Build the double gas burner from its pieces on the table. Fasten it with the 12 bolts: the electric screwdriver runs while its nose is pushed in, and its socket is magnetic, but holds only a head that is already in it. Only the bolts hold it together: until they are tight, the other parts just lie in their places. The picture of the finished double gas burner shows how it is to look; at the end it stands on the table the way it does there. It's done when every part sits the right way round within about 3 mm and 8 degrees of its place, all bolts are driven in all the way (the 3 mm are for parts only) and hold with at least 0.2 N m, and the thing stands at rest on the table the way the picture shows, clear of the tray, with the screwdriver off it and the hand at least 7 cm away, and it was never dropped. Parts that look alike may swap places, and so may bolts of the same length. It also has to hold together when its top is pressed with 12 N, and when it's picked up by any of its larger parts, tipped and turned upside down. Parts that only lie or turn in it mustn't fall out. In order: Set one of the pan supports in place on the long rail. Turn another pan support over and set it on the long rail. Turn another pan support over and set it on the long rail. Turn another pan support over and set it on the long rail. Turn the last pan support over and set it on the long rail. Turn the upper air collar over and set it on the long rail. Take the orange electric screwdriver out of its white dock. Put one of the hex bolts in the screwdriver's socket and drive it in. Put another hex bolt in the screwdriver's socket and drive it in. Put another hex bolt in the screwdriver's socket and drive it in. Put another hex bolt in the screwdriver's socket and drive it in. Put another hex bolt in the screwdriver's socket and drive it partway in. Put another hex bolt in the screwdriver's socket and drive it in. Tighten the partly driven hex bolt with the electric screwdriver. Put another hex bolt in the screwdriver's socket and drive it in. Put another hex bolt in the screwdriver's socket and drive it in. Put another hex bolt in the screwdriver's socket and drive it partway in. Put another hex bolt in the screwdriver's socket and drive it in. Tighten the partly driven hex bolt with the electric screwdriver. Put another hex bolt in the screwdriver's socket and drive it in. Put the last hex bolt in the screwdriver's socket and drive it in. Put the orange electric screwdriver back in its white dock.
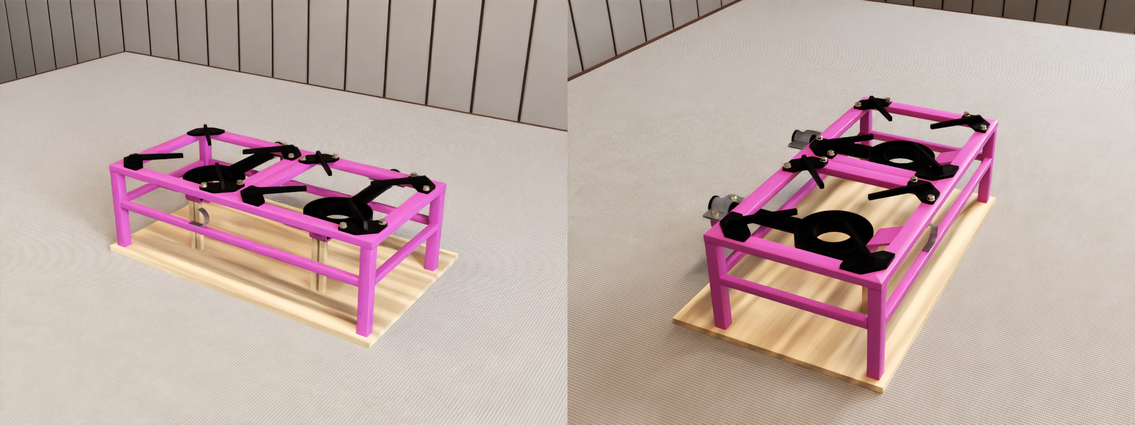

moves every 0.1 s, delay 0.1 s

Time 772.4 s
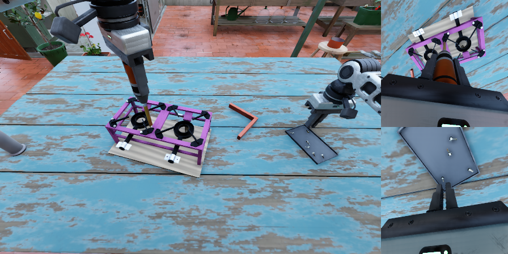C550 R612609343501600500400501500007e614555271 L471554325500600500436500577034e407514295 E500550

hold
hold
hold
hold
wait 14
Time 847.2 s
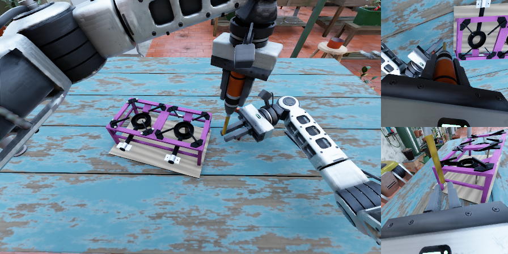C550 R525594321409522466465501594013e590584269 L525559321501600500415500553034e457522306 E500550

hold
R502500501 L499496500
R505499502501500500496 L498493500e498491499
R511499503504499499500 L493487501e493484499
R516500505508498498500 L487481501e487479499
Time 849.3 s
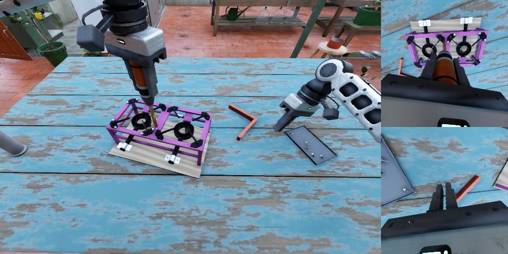C550 R578605336470594488412467467007e609563272 L475555324500600500415500553034e409514297 E500550

R531506509513472485500
R528507509510474485500
R522508507507479488500 L500499500
R516508505504485491500
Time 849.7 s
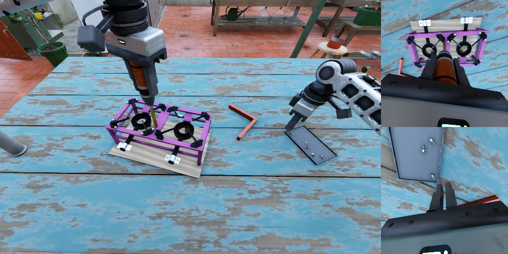C550 R590607339494600497428494430007e612560271 L475555324500600500415500553034e409514297 E500550

R510506503502491494500
R504505502
hold
R499502500501500500500
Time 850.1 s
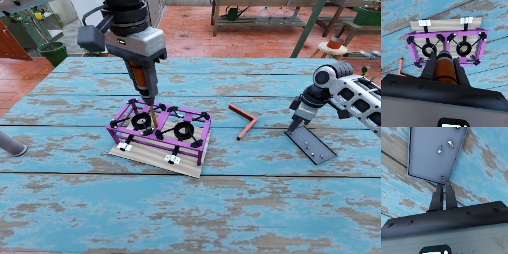C550 R594610341501600499437500423007e612559271 L475555324500600500415500553034e409514297 E500550

hold
hold
hold
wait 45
L501501499
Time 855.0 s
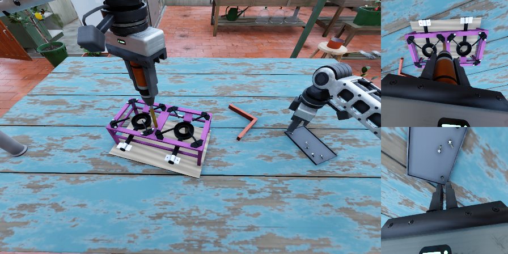C550 R594610341501600500437501423007e612559271 L475555324500600500415500553034e409514297 E500550

L501504499
L501505500
L500505500
hold
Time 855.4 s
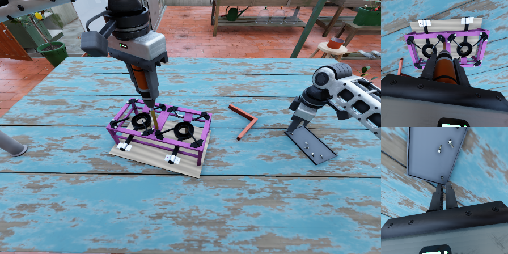C550 R594610341501600500437501423007e612559271 L475557324500600500415500553034e409514297 E500550

hold
hold
hold
Le501508502
hold
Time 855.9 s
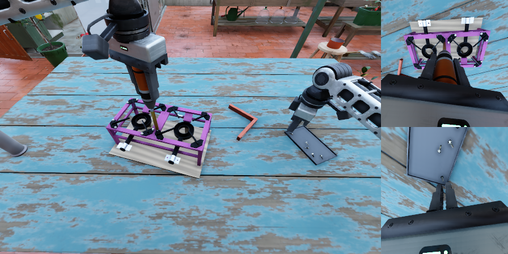C550 R594610341501600500437501423007e612559271 L475557324500600500415500553034e409515297 E500550

hold
hold
hold
hold
hold
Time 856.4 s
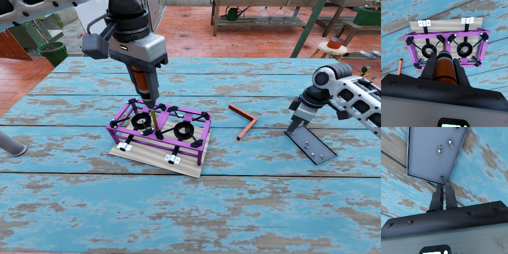C550 R594610341501600500437501423007e612559271 L475557324500600500415500553034e409517297 E500550

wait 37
L500500500
L500501500
L499502500
L500502500
L500501500
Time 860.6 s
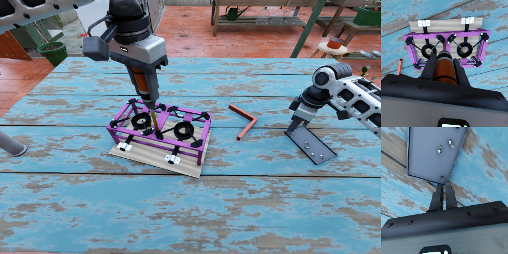C550 R594610341501600500437501423007e612559271 L475558324501600500415500553034e409517297 E500550

hold
hold
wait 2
Le502509502
Re502497501
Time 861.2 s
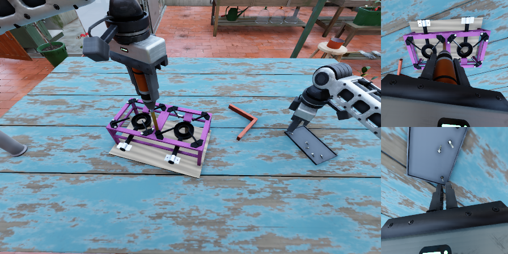C550 R594610341501600500437501423007e612559271 L475558324500600500415500553034e409517297 E500550

R500499500
hold
hold
hold
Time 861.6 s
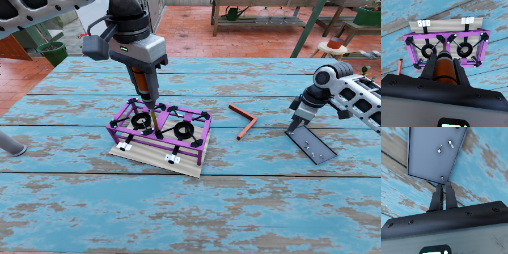C550 R594609341501600500437501423007e613558271 L475558324500600500415500553034e410519298 E500550

hold
hold
hold
hold
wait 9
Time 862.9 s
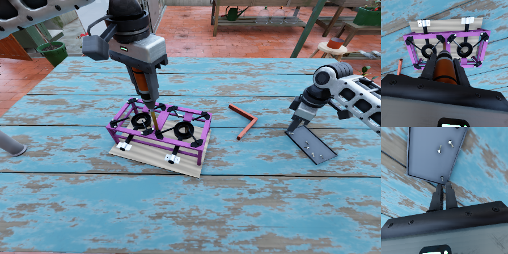C550 R594610341501600500437501423007e613558271 L475558324500600500415500553034e409519298 E500550

hold
hold
hold
hold
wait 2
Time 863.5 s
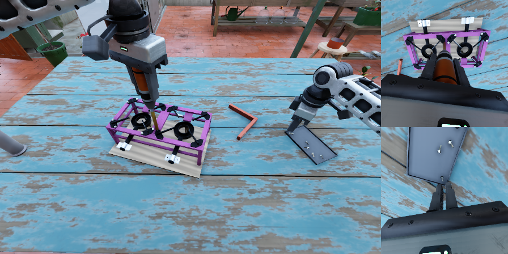C550 R594610341501600500437501423007e613558271 L475558324500600500415500553034e409519298 E500550

hold
hold
hold
hold
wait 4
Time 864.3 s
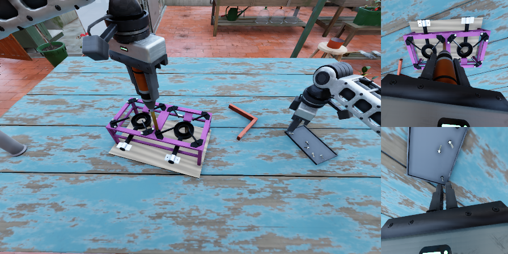C550 R594610341501600500437501423007e613558271 L475558324500600500415500553034e409519298 E500550

hold
hold
hold
hold
hold
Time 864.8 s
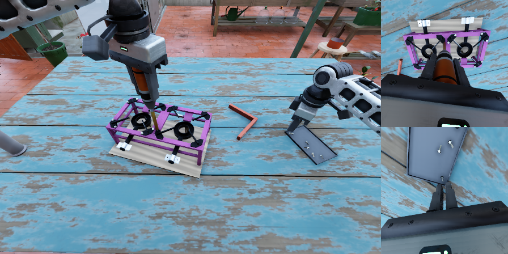C550 R594610341501600500437501423007e613558271 L475558324500600500415500553034e409519298 E500550

hold
L500502500
L500504500
L500505500
L500505500
hold
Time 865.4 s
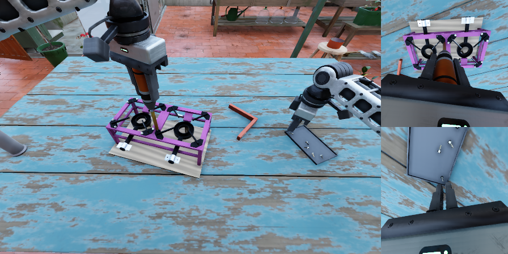C550 R594610341501600500437501423007e613558271 L475558324500600500415500553034e409519298 E500550

hold
hold
L500504500
hold
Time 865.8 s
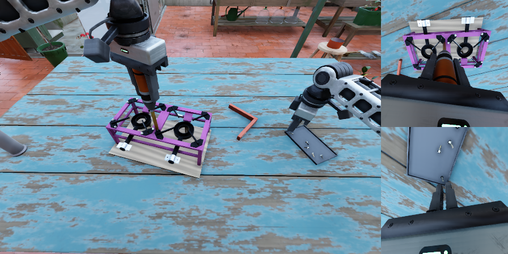C550 R594610341501600500437501423007e613558271 L475558324500600501415500553034e409520298 E500550

L500504501
hold
hold
L500504500
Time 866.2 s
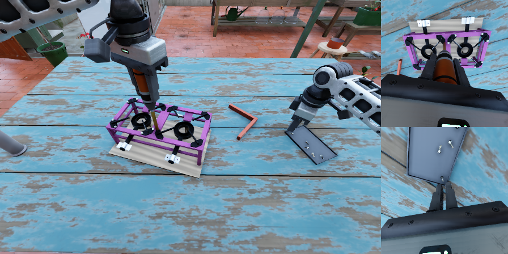C550 R594610341501600500437501423007e613558271 L475559324500600500415500553034e410520298 E500550

hold
hold
hold
hold
